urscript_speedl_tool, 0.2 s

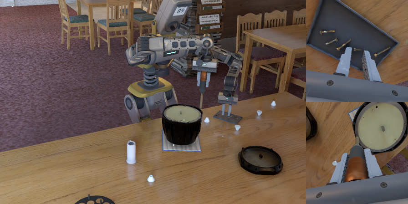R 256 659 1572, 0 100 0, -97 0 23, 31. L 458 972 1871, 0 100 0, -96 0 27, 23. Base. Camera 991, 1 44 90, 100 -2 0

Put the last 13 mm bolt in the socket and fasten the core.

speedl(in_tool([0.000, 0.000, 0.000, 0.00, 0.00, 0.00]), a=5) # right
rq_move(255) # right
speedl(in_tool([0.006, 0.000, -0.056, 0.00, 0.00, 0.17]), a=5) # left
rq_move(202) # left
set_base([0.000, 0.000, 0.00])
